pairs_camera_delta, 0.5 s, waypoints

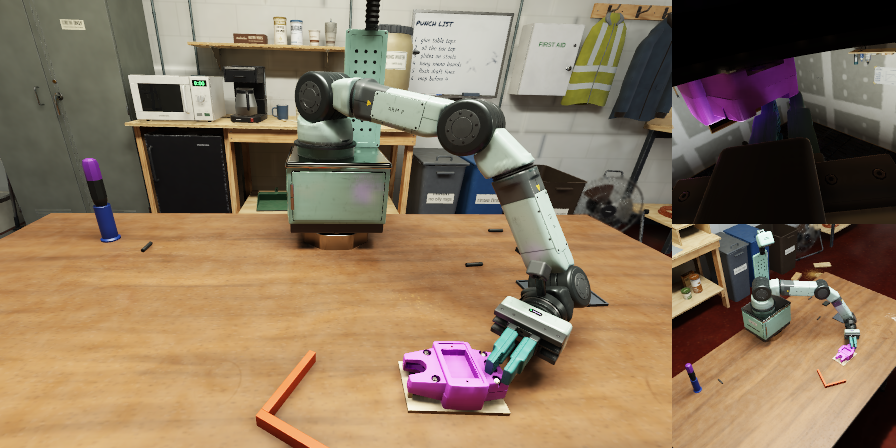R 230 200 462, -73 39 -55, 67 32 -67, 12. Camera 1187, 3 -91 -41

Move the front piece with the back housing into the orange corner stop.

position x=+13 y=-23 z=-1 rotation rx=+0.2 ry=+0.0 rz=-0.1 grip=+14
